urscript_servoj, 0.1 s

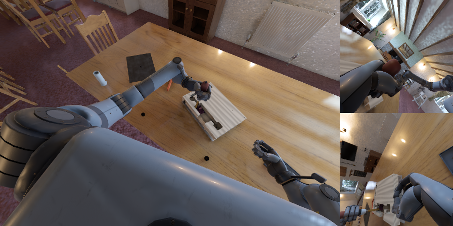R joints -49 53 11 124 132 -29 27, 359 -287 121, 36 93 1, 77 -29 -57, 0, tips 18 39 107, 24 50 109, 6 43 72, -13 41 64. L joints 32 24 -28 77 128 -89 5, 438 -23 214, -91 -42 2, -42 91 -3, 0, tips 38 -59 105, 24 -37 71, 6 -35 70, -12 -32 65. Torso joints 672. Base. Head 21 62. Camera 110 23 648, 44 17 -88, 36 -93 0
servoj([-0.8567, 0.9257, 0.1860, 2.1630, 2.3000, -0.5001, 0.4710]) # right
rq_move(255) # right
set_thumb([0.018, 0.039, 0.107]) # right
set_index([0.024, 0.050, 0.109]) # right
set_middle([0.006, 0.043, 0.072]) # right
set_ring([-0.013, 0.041, 0.064]) # right
servoj([0.5641, 0.4147, -0.4946, 1.3492, 2.2318, -1.5505, 0.0790]) # left
rq_move(255) # left
set_thumb([0.038, -0.059, 0.105]) # left
set_index([0.024, -0.037, 0.071]) # left
set_middle([0.006, -0.035, 0.070]) # left
set_ring([-0.012, -0.032, 0.065]) # left
set_torso([0.672])
set_base([0.000, 0.000, 0.0000])
set_head([0.3657, 1.0858])

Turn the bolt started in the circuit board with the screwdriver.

servoj([-0.8560, 0.9269, 0.1853, 2.1631, 2.2996, -0.4988, 0.4723]) # right
set_thumb([0.018, 0.040, 0.107]) # right
set_index([0.024, 0.050, 0.108]) # right
servoj([0.5636, 0.4125, -0.4944, 1.3426, 2.2337, -1.5527, 0.0794]) # left
set_thumb([0.036, -0.064, 0.102]) # left
set_index([0.024, -0.044, 0.056]) # left
set_middle([0.007, -0.045, 0.058]) # left
set_ring([-0.012, -0.043, 0.052]) # left
